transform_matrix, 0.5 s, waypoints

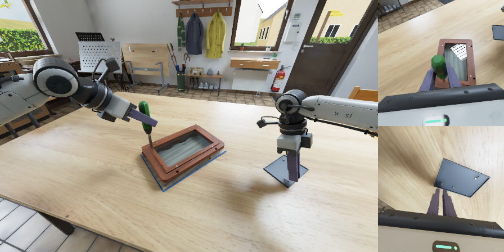R 453 -361 42, -27 -26 -93, 68 -73 0, 10. L 571 139 189, 54 -45 -71, -64 -77 0, 30. Base. Camera 159 0 438, 84 0 -55, 0 -100 0
right matrix: 0.677 0.683 -0.274 0.453 0.634 -0.730 -0.256 -0.361 -0.375 0.000 -0.927 0.042; gripper: 0.010
left matrix: 0.544 -0.639 0.544 0.571 -0.452 -0.769 -0.452 0.139 0.707 0.000 -0.707 0.189; gripper: 0.030
base: 0.000 0.000 0.000

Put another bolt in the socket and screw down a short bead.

right matrix: 0.675 0.686 -0.272 0.452 0.637 -0.728 -0.255 -0.361 -0.373 -0.002 -0.928 0.043
left matrix: 0.539 -0.638 0.549 0.570 -0.449 -0.770 -0.453 0.140 0.712 -0.002 -0.702 0.184; gripper: 0.000
